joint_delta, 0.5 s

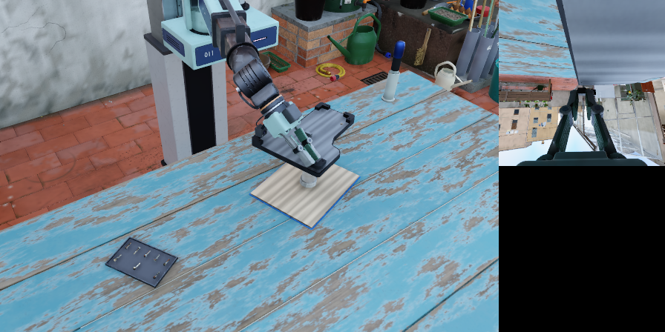R joints 20 88 58 58 37 -50 128, 760 -141 224, 73 23 -64, -30 95 -1, 12. Torso joints 665. Base. Camera 1348 -705 878, -63 42 -65, 55 83 0

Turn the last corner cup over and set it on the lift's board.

R500496501501504503496488
